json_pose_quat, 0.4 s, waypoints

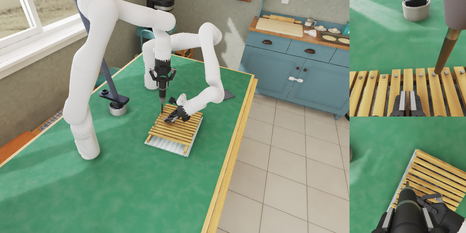R 277 42 266, 1 0 -100, 87 49 1, 36. L 334 -2 71, -70 -12 -70, -8 99 -10, 4. Camera 678 -801 889, -26 69 -67, 92 40 5
{"right": {"position": [0.277, 0.042, 0.266], "rotation": [0.003, 0.506, 0.863, 0.001], "gripper": 0.036}, "left": {"position": [0.334, -0.002, 0.071], "rotation": [0.383, 0.016, -0.922, 0.061], "gripper": 0.004}}

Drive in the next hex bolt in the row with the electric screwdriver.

{"right": {"position": [0.279, 0.051, 0.268], "rotation": [0.003, 0.505, 0.863, 0.000], "gripper": 0.026}, "left": {"position": [0.334, -0.001, 0.065], "rotation": [0.380, 0.016, -0.923, 0.061], "gripper": 0.007}}
